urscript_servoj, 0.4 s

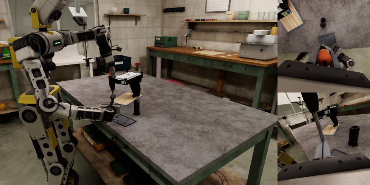R joints 22 27 -42 71 126 -63 76, 419 -35 862, 2 99 -13, 100 -2 0, 2. L joints 99 8 -97 97 85 -88 108, 425 -24 1046, 24 9 -97, 33 -94 0, 34. Torso joints 478. Base. Camera 567 -1196 1336, 1 95 -32, 100 -1 0
servoj([0.3851, 0.4799, -0.7410, 1.2371, 2.1960, -1.0912, 1.3223]) # right
rq_move(251) # right
servoj([1.7335, 0.1389, -1.6860, 1.6870, 1.4781, -1.5412, 1.8820]) # left
rq_move(176) # left
set_torso([0.478])
set_base([0.000, 0.000, 0.0000])

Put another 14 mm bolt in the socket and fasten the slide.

rq_move(223) # right
servoj([1.7342, 0.1396, -1.6853, 1.6890, 1.4772, -1.5406, 1.8830]) # left
rq_move(199) # left
set_base([0.000, 0.000, -0.0002])
